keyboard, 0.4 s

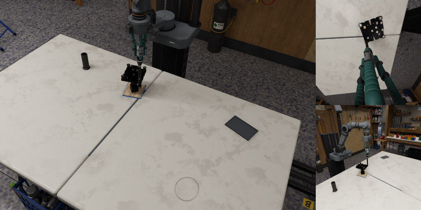R -59 796 1150, 1 100 -1, -21 1 98, 32. Base. Camera 1098, 3 71 71, 100 -4 0

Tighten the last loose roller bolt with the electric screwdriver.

> f1 x32
